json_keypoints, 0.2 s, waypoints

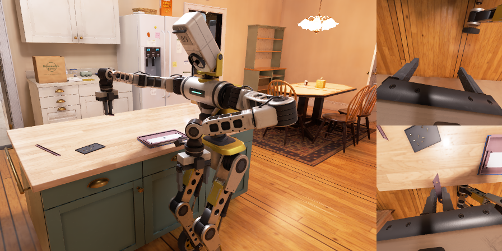R 415 -390 258, -1 0 -100, -98 -20 1, 14. L 366 317 141, 1 0 -100, -99 11 -1, 97. Base. Camera 878 970 620, -57 -77 -30, -81 59 2
{"right": {"points": [416.2, -389.6, 378.1, 431.9, -386.4, 258.0, 398.7, -393.3, 258.3]}, "left": {"points": [364.9, 316.7, 261.0, 307.4, 323.0, 140.7, 423.9, 310.3, 141.4]}, "base": [0.0, 0.0, 0.000]}

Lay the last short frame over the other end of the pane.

{"right": {"points": [417.0, -387.7, 378.1, 425.8, -386.0, 258.0, 406.3, -390.0, 258.2]}, "left": {"points": [364.8, 318.7, 261.0, 307.2, 324.8, 140.7, 423.8, 312.9, 141.4]}, "base": [2.1, 0.0, -0.021]}
